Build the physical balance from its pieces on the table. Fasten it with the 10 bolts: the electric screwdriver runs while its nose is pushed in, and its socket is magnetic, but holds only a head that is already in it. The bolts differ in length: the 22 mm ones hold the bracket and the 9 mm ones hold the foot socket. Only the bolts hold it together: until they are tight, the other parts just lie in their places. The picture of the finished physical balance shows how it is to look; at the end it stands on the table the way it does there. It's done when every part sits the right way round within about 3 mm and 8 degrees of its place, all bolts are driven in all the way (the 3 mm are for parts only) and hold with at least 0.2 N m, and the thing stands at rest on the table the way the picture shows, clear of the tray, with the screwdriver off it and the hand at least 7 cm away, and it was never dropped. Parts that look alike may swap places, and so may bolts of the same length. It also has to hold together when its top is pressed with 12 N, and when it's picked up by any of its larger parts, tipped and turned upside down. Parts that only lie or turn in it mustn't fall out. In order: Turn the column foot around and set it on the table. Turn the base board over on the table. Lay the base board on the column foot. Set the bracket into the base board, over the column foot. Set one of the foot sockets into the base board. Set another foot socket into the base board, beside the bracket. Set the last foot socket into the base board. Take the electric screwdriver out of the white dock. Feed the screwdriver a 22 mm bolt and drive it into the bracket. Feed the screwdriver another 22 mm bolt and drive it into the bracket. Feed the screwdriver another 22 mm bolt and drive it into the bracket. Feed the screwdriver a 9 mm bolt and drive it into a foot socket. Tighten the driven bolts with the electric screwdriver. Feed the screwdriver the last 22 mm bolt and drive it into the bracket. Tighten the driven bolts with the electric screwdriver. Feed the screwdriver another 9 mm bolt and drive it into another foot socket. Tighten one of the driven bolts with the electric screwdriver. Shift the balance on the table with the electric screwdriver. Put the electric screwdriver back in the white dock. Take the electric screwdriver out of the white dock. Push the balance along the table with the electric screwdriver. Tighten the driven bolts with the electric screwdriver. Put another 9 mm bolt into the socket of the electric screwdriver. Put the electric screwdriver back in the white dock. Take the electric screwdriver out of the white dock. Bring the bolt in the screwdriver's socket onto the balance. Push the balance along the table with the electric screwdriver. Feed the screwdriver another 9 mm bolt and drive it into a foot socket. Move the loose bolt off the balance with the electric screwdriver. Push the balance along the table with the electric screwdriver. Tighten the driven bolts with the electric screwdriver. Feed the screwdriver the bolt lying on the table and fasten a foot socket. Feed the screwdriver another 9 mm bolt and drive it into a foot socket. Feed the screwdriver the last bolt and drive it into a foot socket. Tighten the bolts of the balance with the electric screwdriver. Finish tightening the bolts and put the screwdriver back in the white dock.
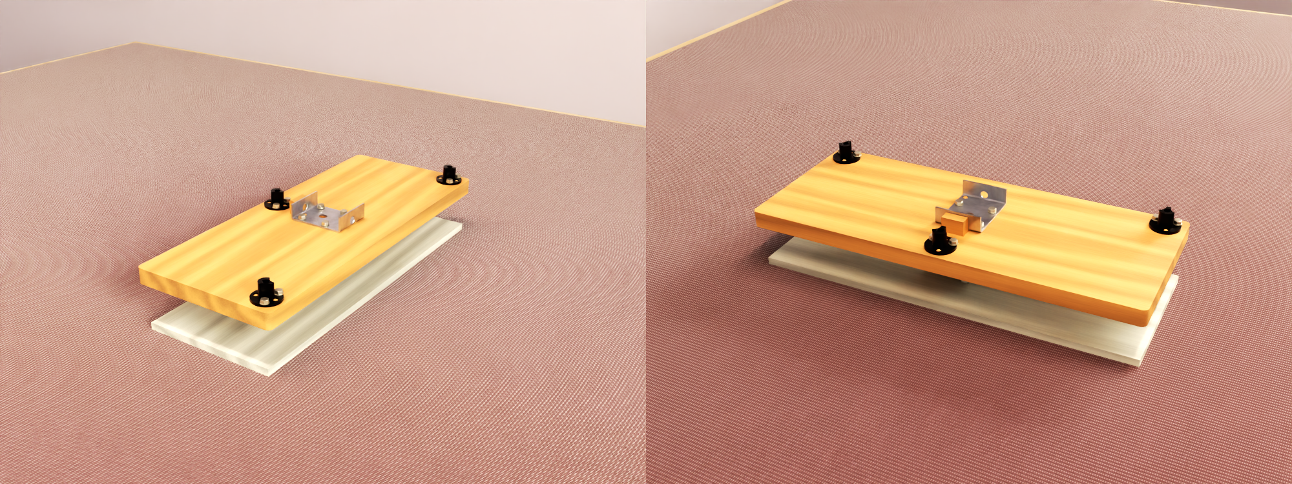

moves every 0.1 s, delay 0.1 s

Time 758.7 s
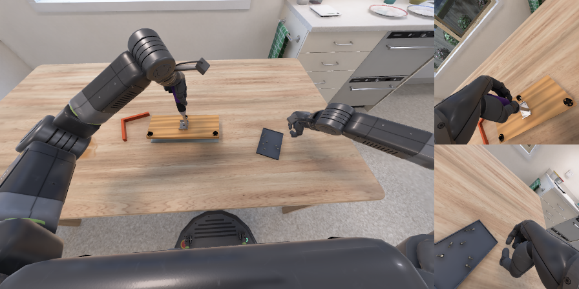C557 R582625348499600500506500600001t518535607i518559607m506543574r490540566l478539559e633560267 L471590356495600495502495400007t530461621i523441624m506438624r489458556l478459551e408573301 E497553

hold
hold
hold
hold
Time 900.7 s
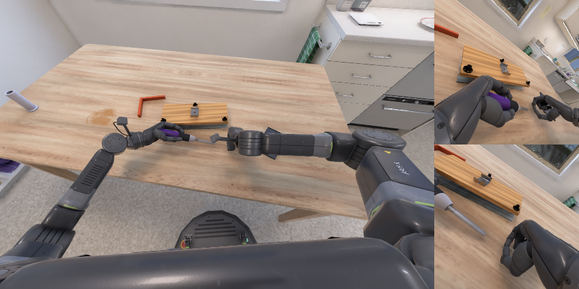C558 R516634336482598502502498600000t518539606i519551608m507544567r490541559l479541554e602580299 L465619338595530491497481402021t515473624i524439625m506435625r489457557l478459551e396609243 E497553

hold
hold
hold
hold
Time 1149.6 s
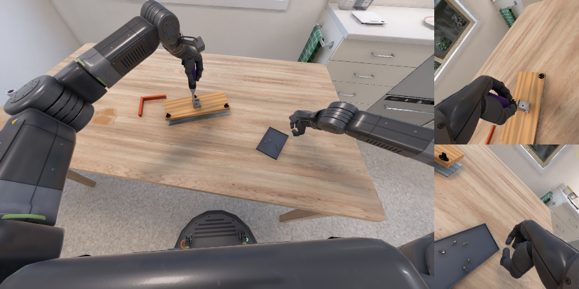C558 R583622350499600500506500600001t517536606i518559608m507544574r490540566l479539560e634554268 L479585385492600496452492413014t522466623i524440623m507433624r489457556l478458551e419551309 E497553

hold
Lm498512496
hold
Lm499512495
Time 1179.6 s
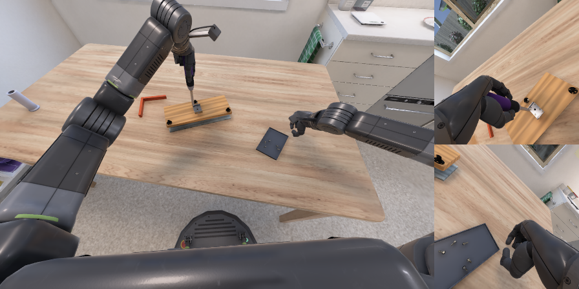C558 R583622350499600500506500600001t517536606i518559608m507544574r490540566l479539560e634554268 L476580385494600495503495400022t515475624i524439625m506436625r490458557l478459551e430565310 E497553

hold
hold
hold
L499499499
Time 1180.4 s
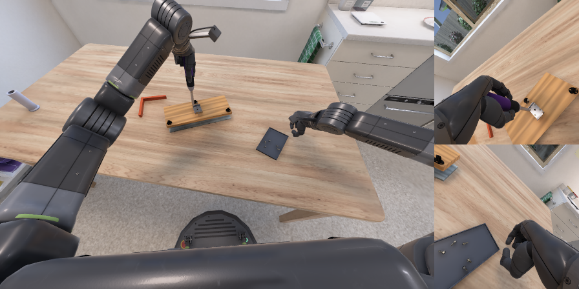C558 R583622350499600500506500600001t517536606i518559608m507544574r490540566l479539560e634554268 L477582385494600495503495400022t515475624i524439625m506436625r490458557l478459551e431566310 E497553

L498504499
L499502499
L500502499
hold
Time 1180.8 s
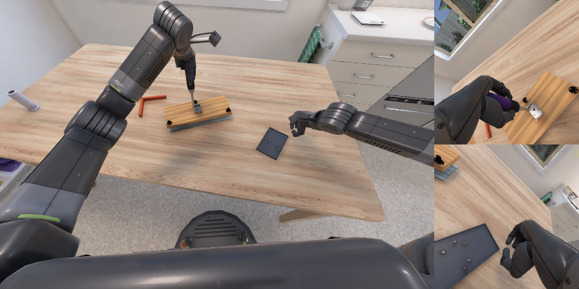C558 R583622350499600500506500600001t517536606i518559608m507544574r490540566l479539560e634554268 L476584385494600495503495400022t515475624i524439625m506436625r490458557l478459551e430567310 E497553

hold
hold
hold
hold
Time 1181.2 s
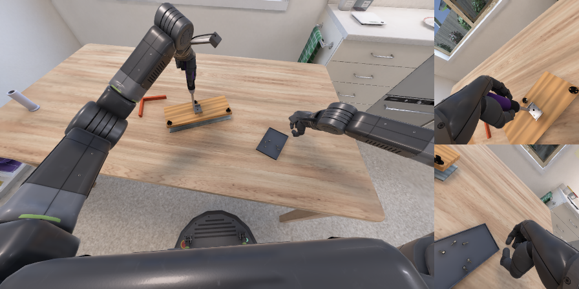C558 R583622350499600500506500600001t517536606i518559608m507544574r490540566l479539560e634554268 L477584385494600495503495400022t515475624i524439625m506436625r490458557l478459551e430567310 E497553

L499499499t501473491i498512496m500512495
L499503498t502470489i497514495m500514494
L499509498t502469489
L499512498
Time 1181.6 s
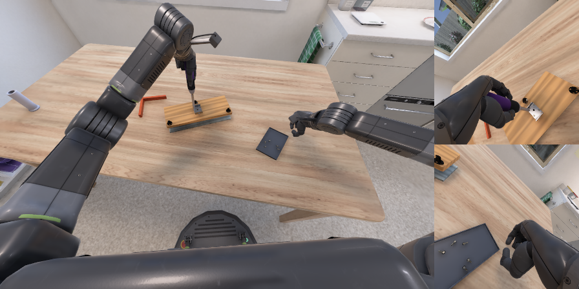C558 R583622350499600500506500600001t517536606i518559608m507544574r490540566l479539560e634554269 L477584385494600495503495400022t515475624i524439625m506436625r490458557l478459551e430567310 E497553

L499512499e498504500
Lt503469488
hold
Li498514494m499514493
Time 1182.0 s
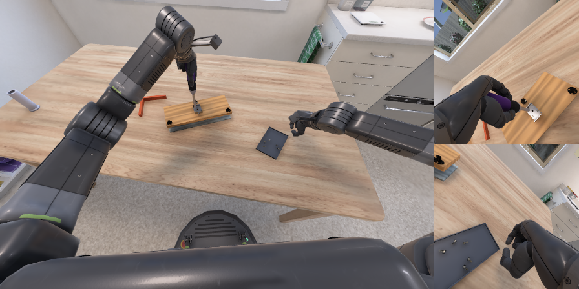C558 R583623348499600500506500600001t517536606i518559608m507544574r490540566l479539560e635556267 L477586382494600496503496400022t515476624i523440625m507437625r490458557l478459551e430568307 E497553

Lt504469489
Lt501469489i498515494
L499508497t487478492i498514494m499514494
L498509496t484482493i498516494m499518493
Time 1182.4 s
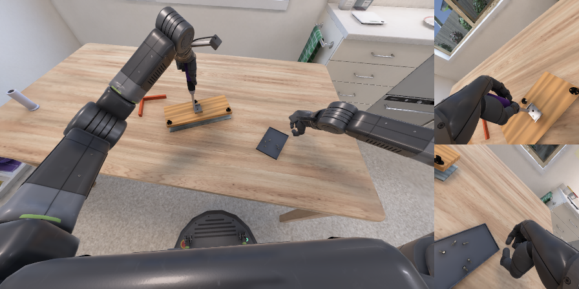C558 R579630345499600500506500600001t517536606i518559608m507544574r490540566l479539560e630563263 L473594380495600496503497400003t530460620i522443623m506439623r489458556l478459551e426576304 E497553

Lt483484494i498515495
L496510497t482483493
L496511497t481482492
Lt480482492i498512495
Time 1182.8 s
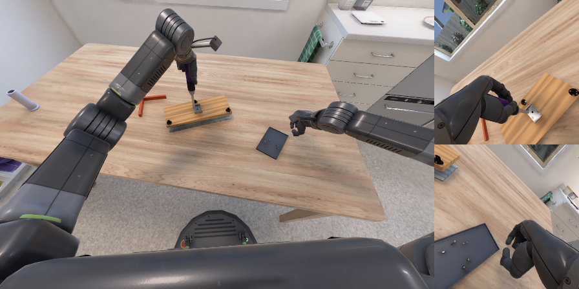C558 R583622350499600500506500600001t517536606i518559608m507544574r490540566l479539560e634554269 L477586385495600498502498400004t528462621i523445624m506440624r489458556l478459551e429568309 E497553

L496512496t479482492
L496512497496499502500t492480491m499515494
hold
hold
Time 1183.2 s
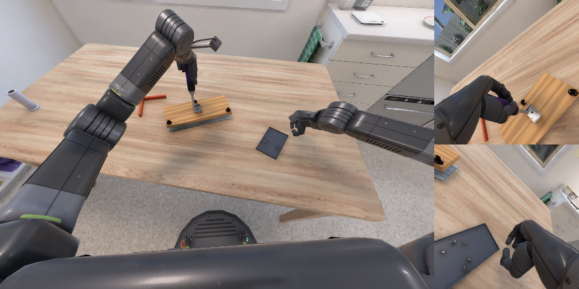C558 R583622350499600500506500600001t517536606i518559608m507544574r490540566l479539560e634554269 L477586385495600498503498400003t528461621i523446624m506440624r489458556l478459551e429568309 E497553

hold
hold
hold
Le509514497
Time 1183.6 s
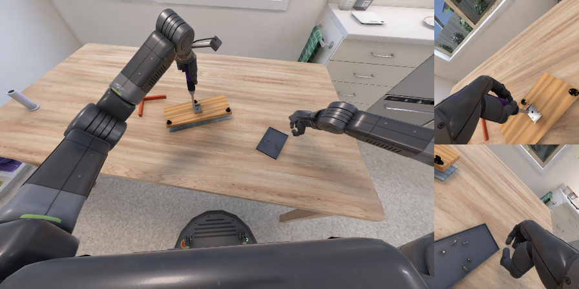C558 R583622350499600500506500600001t517536606i518559608m507544574r490540566l479539560e634554269 L477586385495600498503498400003t529461620i523446624m506440624r489458556l478459551e429568310 E497553

L496510496t490483493i498511495m500514494
L496506496t490484494i498510496
L496503497t490485495i498509496m500513495
L496501497t490486495
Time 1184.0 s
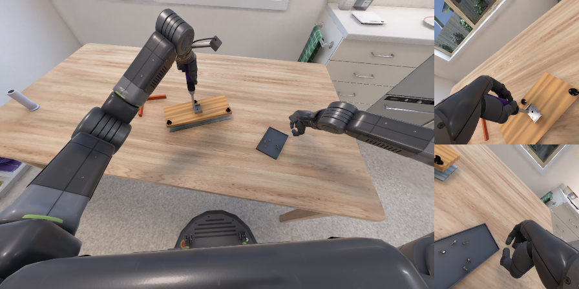C558 R583622350499600500506500600001t517536606i518559608m507544574r490540566l479539560e634554269 L477586385495600497503498400003t529461621i524446624m506439624r489458556l478459551e431571309 E497553

L497500496
Lt489487495m499513495
Li498509496
hold
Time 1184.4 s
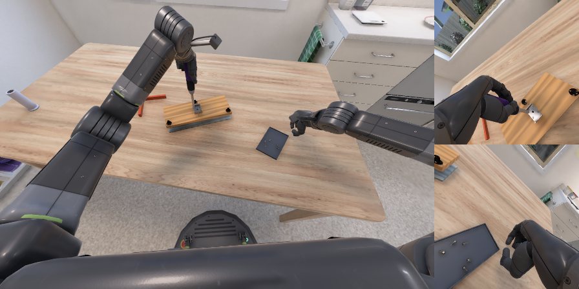C558 R579630344499600500506500600001t517536606i518559608m507544574r490540566l479539560e630563262 L473593379495600497503497400004t529461621i524445624m507439625r489458556l478459551e427579303 E497553

Li498508497m499512495
hold
hold
hold
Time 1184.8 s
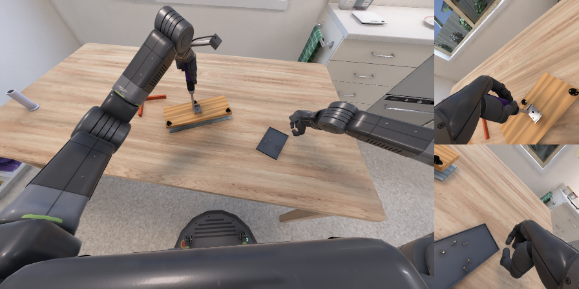C558 R579630344499600500506500600001t517536606i518559608m507544574r490540566l479539560e630563262 L473594379495600497503497400004t529461621i524445624m507439625r489457556l478459551e427579304 E497553

hold
hold
Lt490488496
hold
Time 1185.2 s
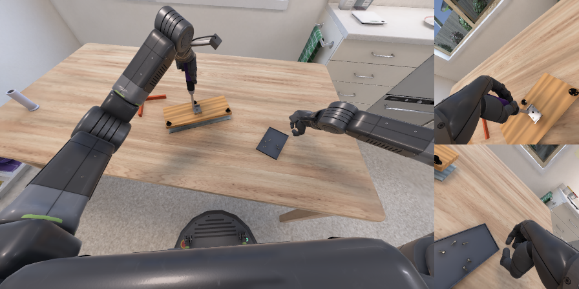C558 R583622350499600500506500600001t517536606i518559608m507544574r490540566l479539560e634554268 L477585384495600496503496400004t529461621i524446624m507439625r489458556l478459551e432570309 E497553

hold
hold
Lt490487495i498507497
L497503498t493489496i498506497m499510495
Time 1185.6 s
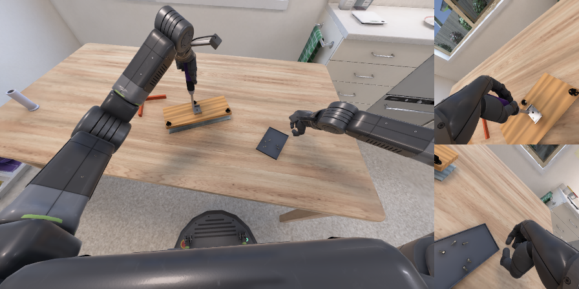C558 R583622350499600500506500600001t517536606i518559608m507544574r490540566l479539560e634554268 L477585384495600496503496400004t529462621i524446624m507440625r489458556l478459551e432570309 E497553

Lt496496499i499503499m499504498r501500500
L498502498t500501500i501500500m500499500r500500499
L496500496497500501500i500499500r500500499
L494499494496500500500t499502500i500498500m501499500r500500499
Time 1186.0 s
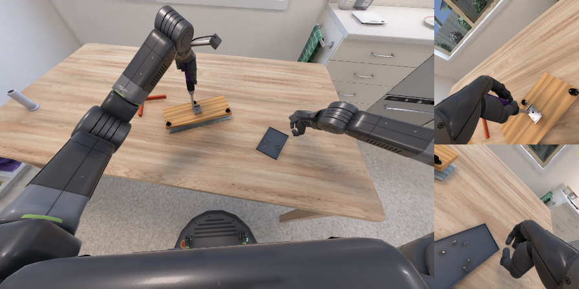C558 R583622350499600500506500600001t517536606i518559608m507544574r490540566l479539560e634554269 L477585384494600495503496400006t531463621i524445624m507438625r489458556l478459551e432570309 E497553

Lt498503501i500498500m500498500r500499500
Lt497506501i500496500m500497500r500500501
L498501498t492513503i501488500m499493500r501500503l501501504
L498502499t490516503i500486500m499492500r501501505l500501503
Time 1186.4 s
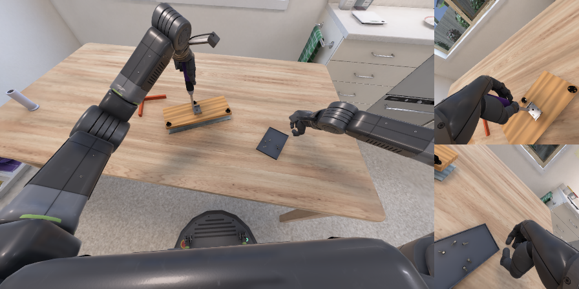C558 R579630344499600500506500600001t517536606i518559608m507544574r490540566l479539560e630563262 L472593377495600493503493400015t530467621i524439625m507434625r488458557l478459551e427578304 E497553

L499503500t488515502i499490500m499496500r501501505l501502505
L499503500499500500500t486510501i499498501r501501506l501501504
Lt486505500m500501500r502503509l500500503
Lt489501499r502502509l500500502
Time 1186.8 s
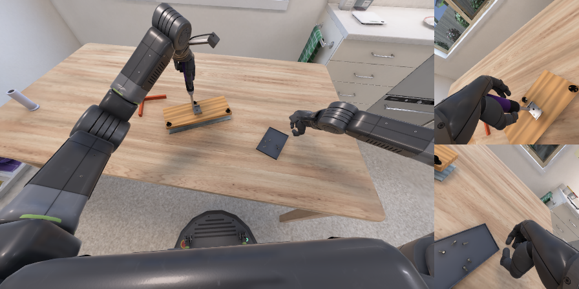C558 R583621350499600500506500600001t517536606i518559608m507544574r490540566l479539560e634554269 L476585383494600492503492400040t517484624i524428625m506428625r489459562l478461557e431569309 E497553

Lt494498500r501500507l500500502
Lt498497500
L499503499t501496500r500499500
Lt503496500r499498498
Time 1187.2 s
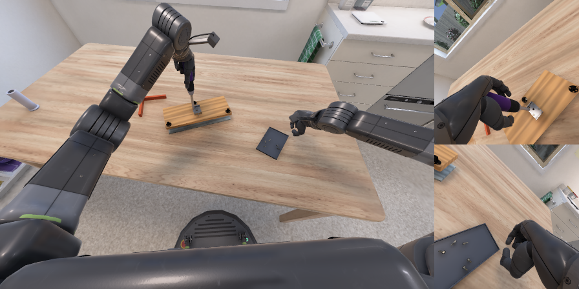C558 R583622350499600500506500600001t517536606i518559608m507544574r490540566l479539560e634554269 L476585383494600492503492400039t507484624i524429626m506429625r491460572l478461559e431569309 E497553

L499502499t504496500
Lt504497500r499500499
Lt504497500r500500498
L499502498t503498500i500502500r500500497
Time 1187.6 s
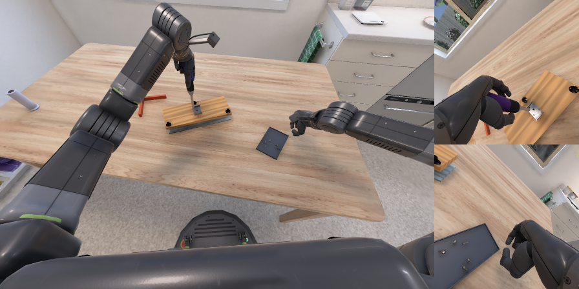C558 R583622350499600500506500600001t517536606i518559608m507544574r490540566l479539560e634554269 L476585383494600492503492400035t512480624i524429626m506429625r490459570l478460559e432569309 E497553

L499501498t502495499i499504499m500502499r500500497l501500499
L499501498t502490499i499506499m500504499r500500497l501500498
Lt502484496i499508498m500508498r500500497l501500497
L499501498t502477493i499510497m500510497r500500497
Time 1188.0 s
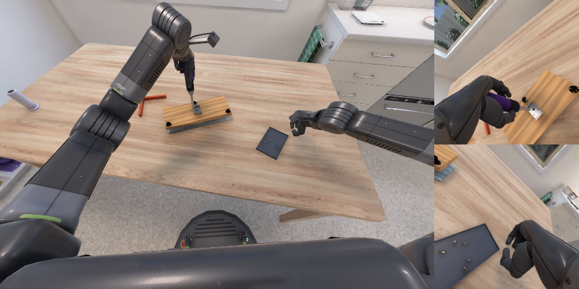C558 R583622350499600500506500600001t517536606i518559608m507544574r490540566l479539560e634554269 L476585383494600492503492400029t515476624i523433625m506431624r490460566l479460558e431569309 E497553

Lt502478493r500500497l500500498
Lt502476493i499510497m500509497r500500497l500500498
Lr500500497l500500498
L499501499i499509498r500500497l501499498
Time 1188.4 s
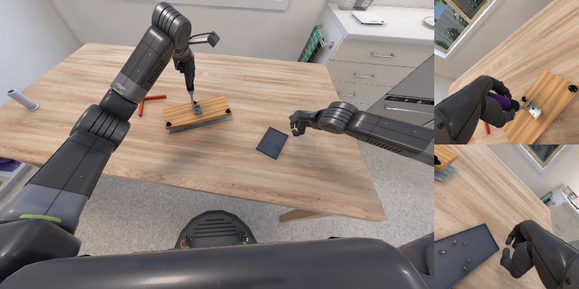C558 R583622350499600500506500600001t517536606i518559608m507544574r490540566l479539560e634554269 L476585383494599491503492400023t516474624i523437624m506435624r490460564l479460556e431569309 E497553

Lr500500497l501499498
Ll500499498
Lr500500497l500500498
Ll500500498
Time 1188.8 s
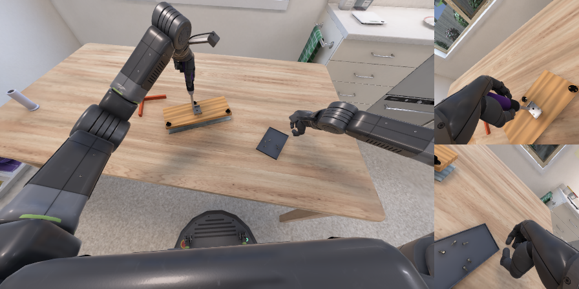C558 R583622350499600500506500600001t517536606i518559608m507544574r490540566l479539560e634554269 L476585383494599492503492400023t516474624i524437625m507435624r490460561l479459553e431569309 E497553

Lr500499497l500499498e512512498
hold
L497502498501500499500r500499498
L494501498501500497500r500499498e490504497
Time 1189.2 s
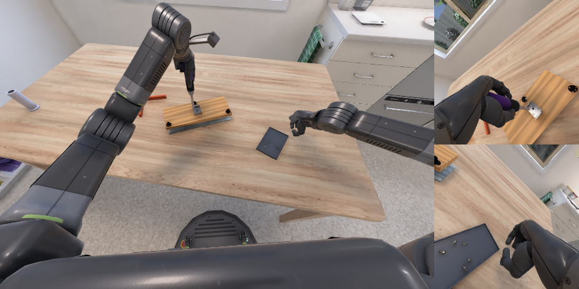C558 R583622350499600500506500600001t517536606i518559608m507544574r490540566l479539560e634554269 L476585383495599491503492400022t516474624i524437625m507435624r490459558l478458551e434572309 E497553

L489501497502500494500e481504495
L485501496503500491500
L483501495503500489500r500499499
L483502495503500489500t501477492
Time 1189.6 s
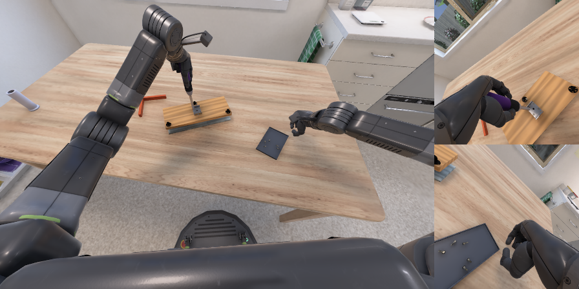C558 R583622350499600500506500600001t517536606i518559608m507544574r490540566l479539560e634554269 L473585382502600494502494400022t516474624i524437625m507435624r490459557l478458551e428574307 E497553

L484503495503500490500r500499499
L484504494503500490500e479515486
L484505494504499489500r500499499
L484505494504499489500t500477493
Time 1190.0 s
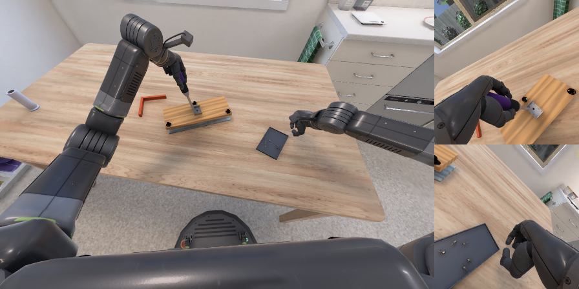C558 R583622350499600500506500600001t517536606i518559608m507544574r490540566l479539560e634554269 L467586380516599498501498400022t517473624i524437625m507435624r490458557l478458551e421580302 E497553

L485505495503500490500
L487505496503500491500
L489503496502500493500
L493499497501500496500
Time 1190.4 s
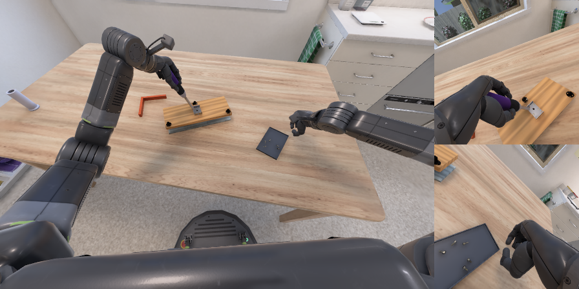C558 R583622350499600500506500600001t517536606i518559608m507544574r490540566l479539560e635554269 L462587379530595503502502400022t516474624i524437625m507435624r490457557l478458551e415585297 E497553

L496493498
L497486498
L497482498
L497482498
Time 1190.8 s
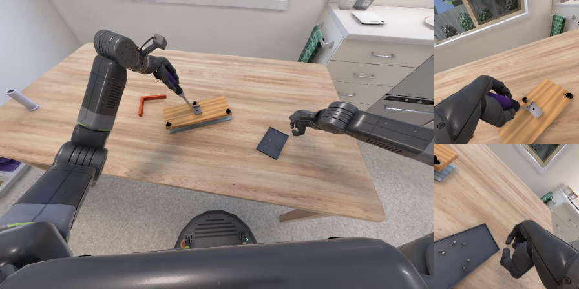C558 R580630344499600500506500600001t517536606i518559608m507544574r490540566l479539560e630563262 L457593372533594503502503400022t516473624i524437625m507435624r490457557l478458551e409593290 E497553

L498487499
L499492499
L499496499
hold
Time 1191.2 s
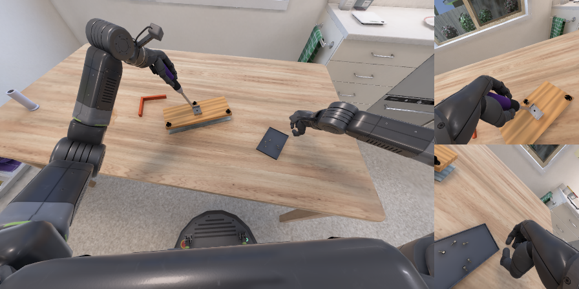C558 R584622350499600500506500600001t517536606i518559608m507544574r490540566l479539560e635554268 L460581378533594503502503400022t516473624i524437625m507435624r490457557l478458551e413583297 E497553

hold
hold
hold
L504497499500500502500
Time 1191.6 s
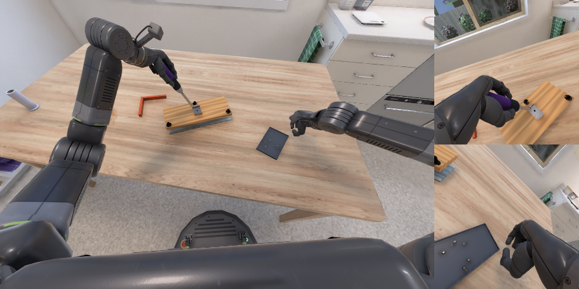C558 R584622350499600500506500600001t517536606i518559608m507544574r490540566l479539560e635554268 L460581378533594503502503400022t516473624i524437625m507435624r490457557l478458551e413583297 E497553

L510496498499501505500
L523494498498502509500
L533493497496503514500
L542493497495503518500
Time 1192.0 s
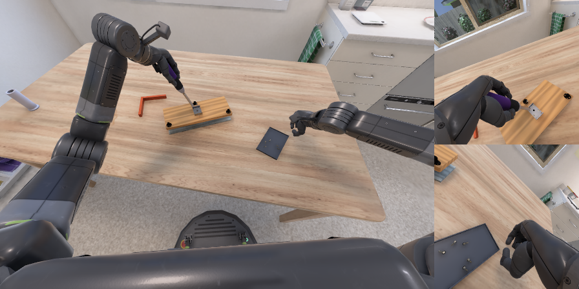C558 R584622350499600500506500600001t517536606i518559608m507544574r490540566l479539560e635554268 L464580377527596502501501400022t516473624i524437625m507435624r490457557l478458551e416581299 E497553

L543494496495503520500e534469523
L538497495496503518500i498509497e527468519
L528500496497502514500e518472513
L515502497498501508500
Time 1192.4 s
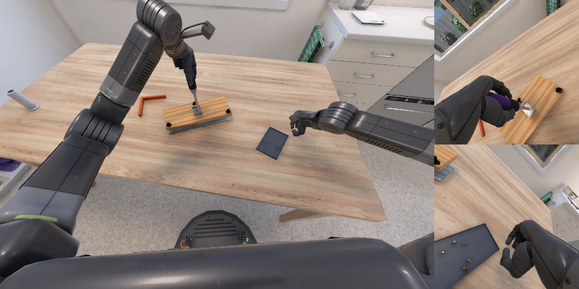C558 R580630344499600500506500600001t517536606i518559608m507544574r490540566l479539560e630563262 L476587371502600494497494400022t516473624i524437625m507435624r490457557l478458551e424578303 E497553

L506502498e502490503
hold
hold
hold
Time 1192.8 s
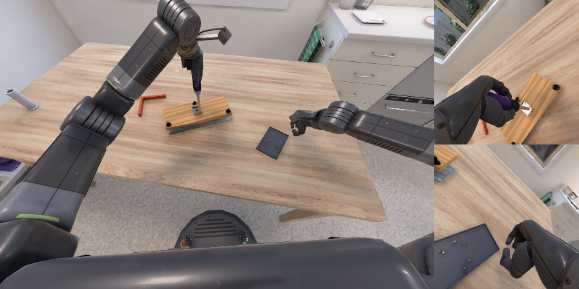C558 R579630344499600500506500600001t517536606i518559608m507544574r490540566l479539560e630563262 L480588370494600492496492400022t516473624i523437625m507435624r490457557l478458551e426573305 E497553

hold
hold
hold
hold
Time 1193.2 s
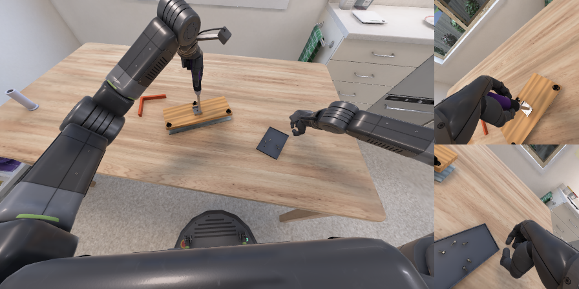C558 R579630344499600500506500600001t517536606i518559608m507544574r490540566l479539560e630563262 L480588370494600492496492400022t516473624i523437625m507435624r490457557l478458551e426573305 E497553

hold
hold
hold
hold
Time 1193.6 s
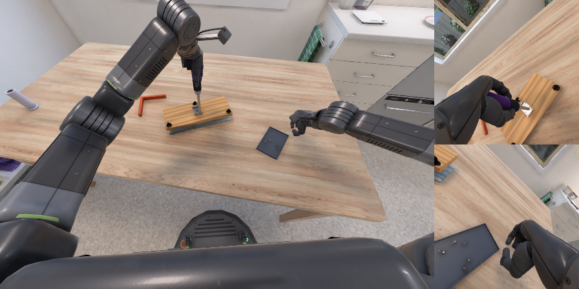C558 R579630344499600500506500600001t517536606i518559608m507544574r490540566l479539560e630563262 L480588370495600492496492400022t516473624i523437625m507435624r490457557l478458551e426573305 E497553

hold
hold
hold
hold
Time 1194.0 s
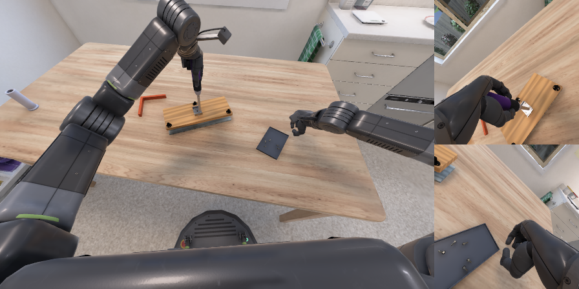C558 R579630344499600500506500600001t517536606i518559608m507544574r490540566l479539560e630563262 L480588370494600492496492400022t516473624i523437625m507435624r490457557l478458551e426573305 E497553

hold
hold
hold
hold
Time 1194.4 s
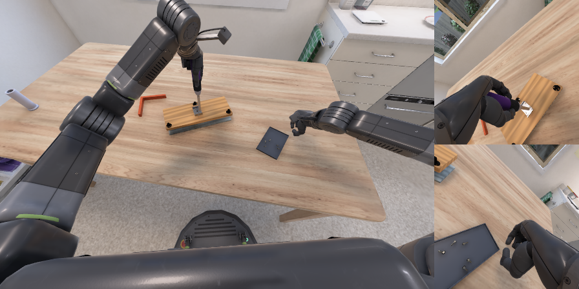C558 R579630344499600500506500600001t517536606i518559608m507544574r490540566l479539560e630563262 L480588370494600492496492400022t516473624i523437625m507435624r490457557l478458551e426573305 E497553

hold
Lt500478493
hold
hold
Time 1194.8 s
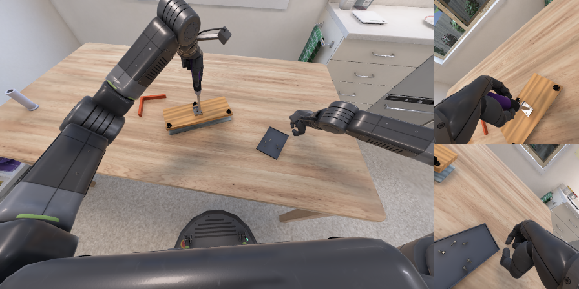C558 R579630344499600500506500600001t517536606i518559608m507544574r490540566l479539560e630563262 L480588370494600492496492400022t516473624i523437625m507435624r490457557l478458551e426573305 E497553

hold
hold
hold
hold
